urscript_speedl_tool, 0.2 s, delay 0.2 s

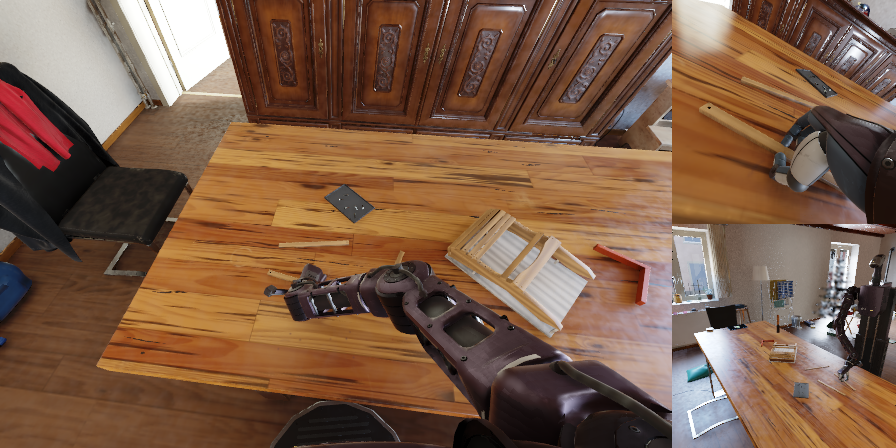R -88 754 360, -21 97 14, 33 -7 94, 4, tips 15 26 90, 15 48 91, 5 37 53, -8 35 47, -18 35 43. Base. Head -4 53. Camera 752, 0 80 60, 100 0 0

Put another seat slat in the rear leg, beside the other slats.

speedl(in_tool([0.026, 0.007, -0.092, 0.00, 0.00, 0.00]), a=5)
rq_move(255)
set_thumb([0.000, 0.000, 0.000])
set_index([0.000, 0.000, 0.000])
set_middle([0.000, 0.000, 0.000])
set_ring([0.000, 0.000, 0.000])
set_little([0.000, 0.000, 0.000])
set_base([0.000, 0.000, 0.00])
set_head([0.00, 0.00])
